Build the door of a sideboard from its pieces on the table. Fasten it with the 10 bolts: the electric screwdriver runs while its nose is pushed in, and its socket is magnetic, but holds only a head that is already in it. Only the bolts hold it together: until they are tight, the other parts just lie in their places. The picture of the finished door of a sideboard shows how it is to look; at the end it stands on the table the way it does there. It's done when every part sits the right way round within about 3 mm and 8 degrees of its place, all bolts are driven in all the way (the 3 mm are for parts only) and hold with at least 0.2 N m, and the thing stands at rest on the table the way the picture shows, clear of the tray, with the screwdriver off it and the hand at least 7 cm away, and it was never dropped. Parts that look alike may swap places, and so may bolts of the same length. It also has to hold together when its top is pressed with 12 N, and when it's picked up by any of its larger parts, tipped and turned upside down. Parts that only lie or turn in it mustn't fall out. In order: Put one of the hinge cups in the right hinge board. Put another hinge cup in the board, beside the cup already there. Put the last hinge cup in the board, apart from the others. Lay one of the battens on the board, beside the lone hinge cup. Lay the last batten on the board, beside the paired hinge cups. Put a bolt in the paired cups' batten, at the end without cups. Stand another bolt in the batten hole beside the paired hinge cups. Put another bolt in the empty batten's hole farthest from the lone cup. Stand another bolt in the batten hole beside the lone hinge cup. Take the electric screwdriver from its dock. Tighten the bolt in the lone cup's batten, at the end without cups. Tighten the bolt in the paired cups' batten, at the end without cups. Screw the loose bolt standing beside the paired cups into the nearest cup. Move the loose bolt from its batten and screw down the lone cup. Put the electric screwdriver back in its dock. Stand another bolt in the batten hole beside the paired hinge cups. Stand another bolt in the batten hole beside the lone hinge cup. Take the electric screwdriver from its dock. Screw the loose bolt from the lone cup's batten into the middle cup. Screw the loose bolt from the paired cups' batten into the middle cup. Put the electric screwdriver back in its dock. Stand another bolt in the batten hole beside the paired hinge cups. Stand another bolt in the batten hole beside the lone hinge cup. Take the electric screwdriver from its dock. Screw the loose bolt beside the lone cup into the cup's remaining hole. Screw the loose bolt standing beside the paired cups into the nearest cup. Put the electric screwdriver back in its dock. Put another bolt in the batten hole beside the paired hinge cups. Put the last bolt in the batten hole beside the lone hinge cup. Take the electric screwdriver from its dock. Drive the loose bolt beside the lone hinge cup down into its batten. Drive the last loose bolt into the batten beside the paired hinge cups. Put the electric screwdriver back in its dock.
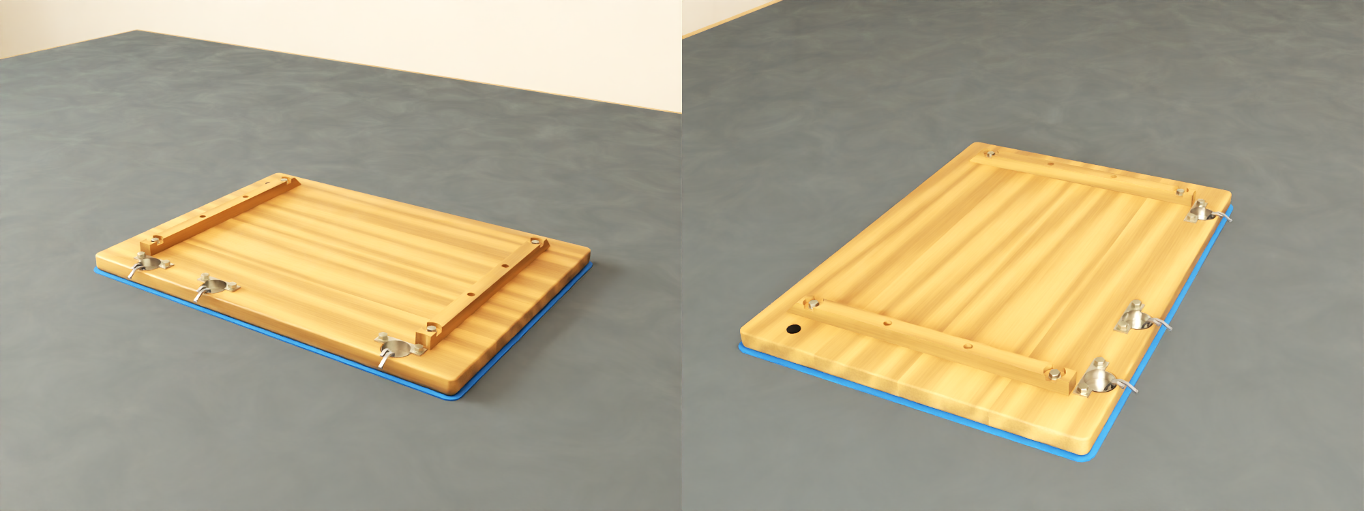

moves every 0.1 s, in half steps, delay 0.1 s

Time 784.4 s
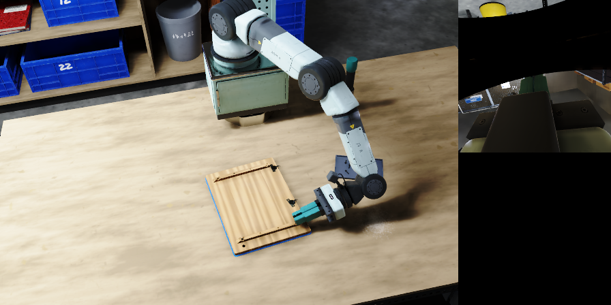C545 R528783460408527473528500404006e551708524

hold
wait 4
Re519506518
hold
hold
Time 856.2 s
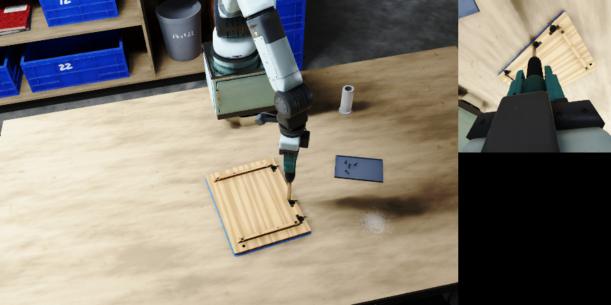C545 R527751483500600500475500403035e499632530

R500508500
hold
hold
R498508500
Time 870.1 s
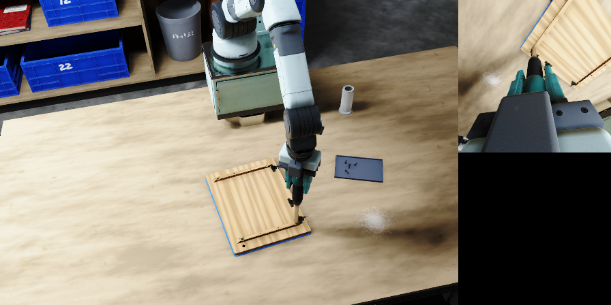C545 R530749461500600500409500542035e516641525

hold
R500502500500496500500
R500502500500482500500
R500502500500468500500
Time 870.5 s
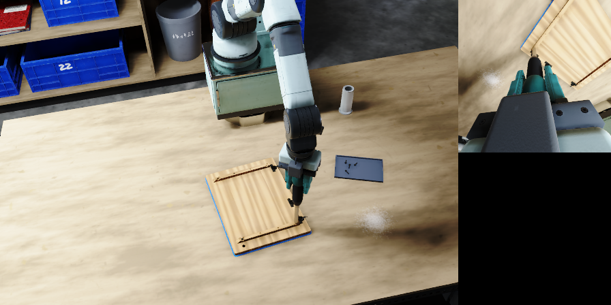C545 R530749461500600500408500539035e516641525

R500502500500462500500
R500500500501460498500
R500500500501460498500
R500500500500460500500
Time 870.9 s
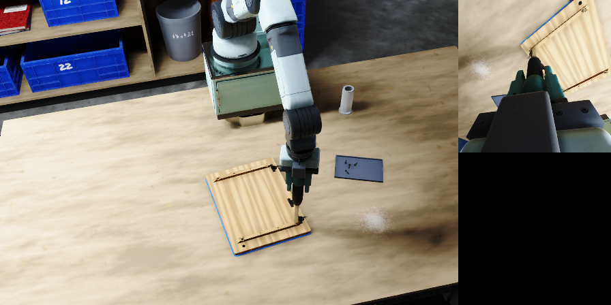C545 R530749461500600500401500513035e514641524

R500500500500460500500
R500500500500460500500
R500500500500462500500
R500500500500462500500
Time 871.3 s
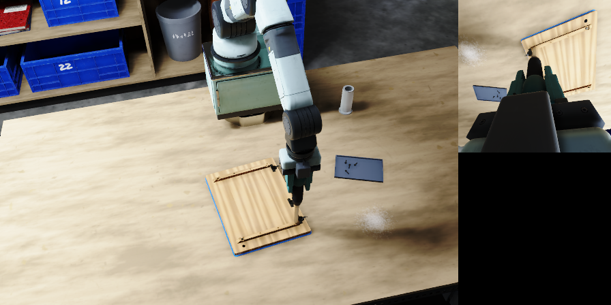C545 R530749461500600500401500484035e511641523

R500502500500462498500
R500500500500460498500
R500500500500460500500
R500502500500462500500
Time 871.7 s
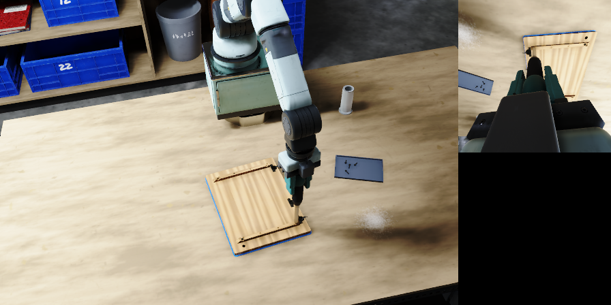C545 R530749461500600500410500456035e508641522

R498502500500462500500
R500500500500466500500
R500500500500480500500
hold
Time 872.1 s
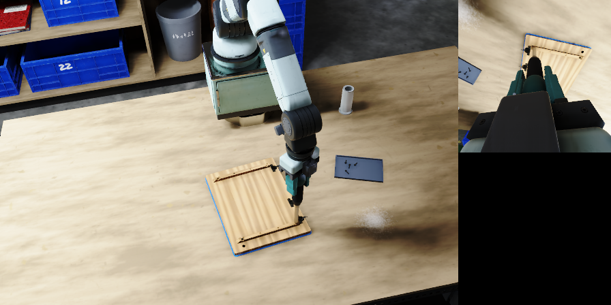C545 R530749461500600500424500435035e506642522

hold
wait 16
R500502498500512500500
R500500498500526500500
R501502498500536500500
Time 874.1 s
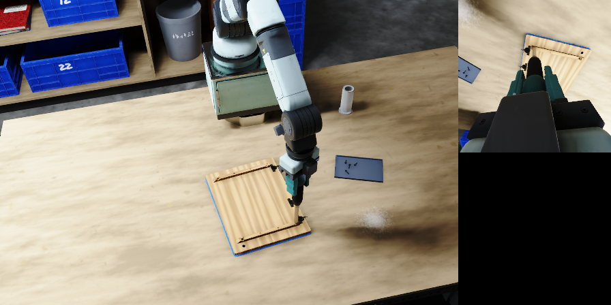C545 R530749461500600500423500437035e506642522

R502500500500540500500
R502500501500540500500
R501500504500538498500
R499502502500538500500
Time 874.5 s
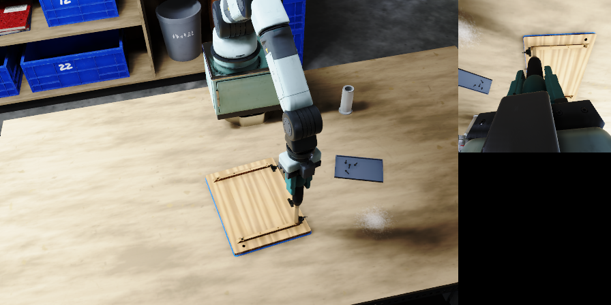C545 R530749460500600501408500460035e509642522

R499502502500540500500
R499500502500540500500
R496500501500540500500
R500500498500538500500
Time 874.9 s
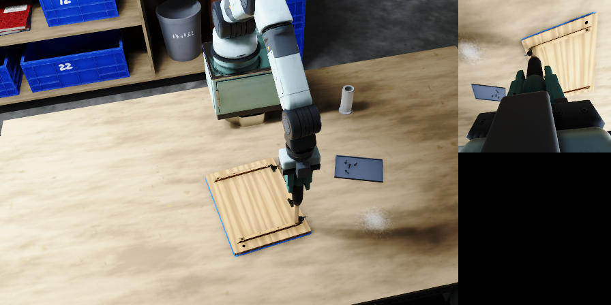C545 R530749461500600500401500488035e511641523

R500502498500538500500
R500502498500538500500
R501500498500540500500
R501500498500540500500
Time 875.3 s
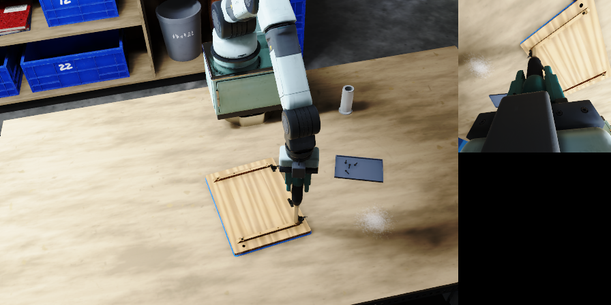C545 R530749461500600500401500516035e513641524

R504500499500538500500
R502500501500516500500
R500500502500484500500
R498500500500464500500
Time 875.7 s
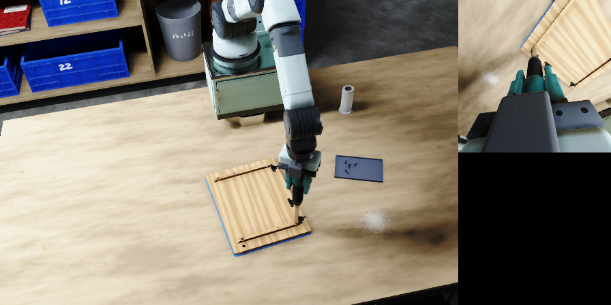C545 R530749460500600500408500539035e516642524

R498500500500460500500
R498500500500462500500
R500500500500460500500
R500500500500460500500
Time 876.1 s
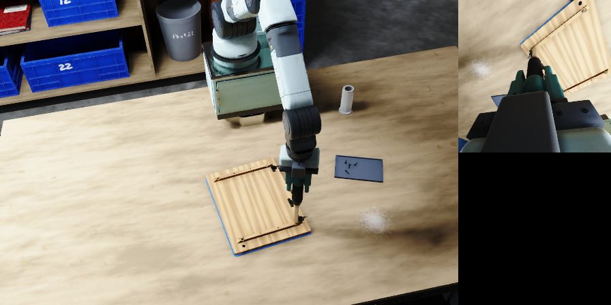C545 R530749461500600500401500513035e513641524

R500502500500462500500
R500500500500460500500
R500500500500460500500
R500500500500460500500
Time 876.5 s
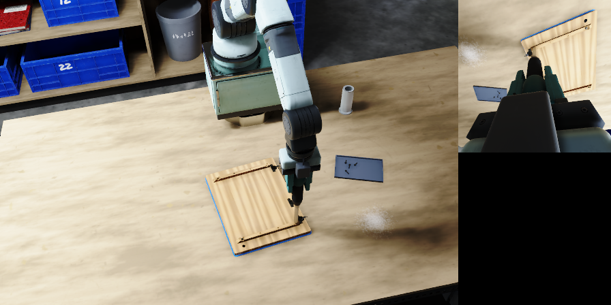C545 R530749461500600500401500484035e511641523

R500500500500462498500
R500500498500462498500
R500500498500460500500
R500500500500460500500
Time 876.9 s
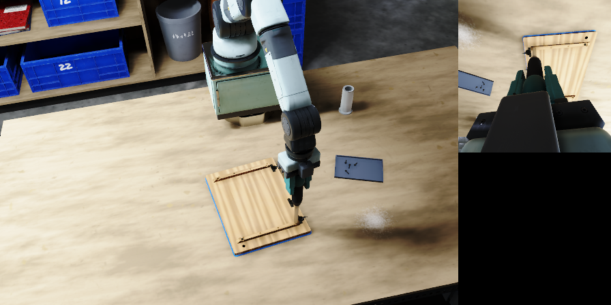C545 R530750461500600500412500453035e508642522

R500500500500462500500
R500500500500474500500
hold
R500502500500498500500
